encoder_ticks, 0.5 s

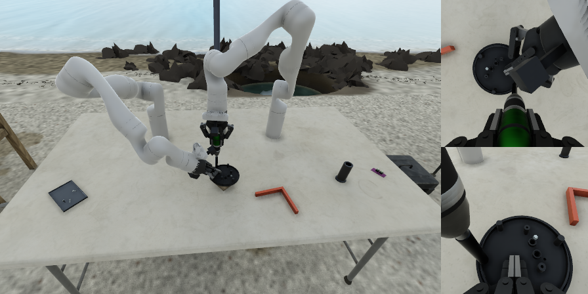R joints -20 62 -50 102 -8 39 108, 428 -41 80, -29 69 -66, 92 40 0, 0. L joints 24 35 -40 85 24 69 122, 383 -37 213, 1 0 -100, -18 -98 0, 30. Camera 1085 -98 741, -78 9 -62, 9 100 2
1819,2755,1484,3207,1957,2487,3272,0,2326,2445,1588,3015,2318,2830,3433,30

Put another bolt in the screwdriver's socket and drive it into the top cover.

1823,2761,1490,3208,1960,2482,3271,0,2327,2446,1590,3022,2322,2822,3429,0
